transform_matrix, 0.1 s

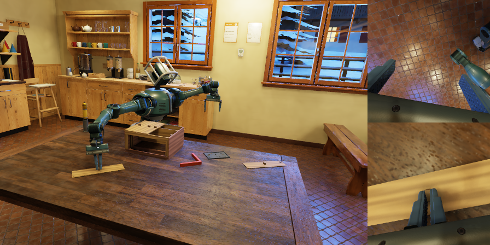R 307 -823 780, 27 -16 -95, -51 -86 0, 7. L 451 201 957, 0 0 -100, -85 -53 0, 110. Base. Camera 1296 -1544 1369, -52 81 -27, 83 55 5
right matrix: 0.819 -0.509 0.266 0.307 -0.484 -0.861 -0.156 -0.823 0.309 -0.001 -0.951 0.780; gripper: 0.007
left matrix: 0.534 -0.845 -0.002 0.451 -0.845 -0.534 -0.004 0.201 0.002 0.004 -1.000 0.957; gripper: 0.110
base: 0.000 0.000 0.000

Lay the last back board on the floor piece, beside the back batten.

right matrix: 0.819 -0.508 0.267 0.307 -0.484 -0.861 -0.155 -0.823 0.309 -0.002 -0.951 0.782; gripper: 0.000
left matrix: 0.536 -0.844 0.000 0.451 -0.844 -0.536 -0.001 0.201 0.000 0.000 -1.000 0.957
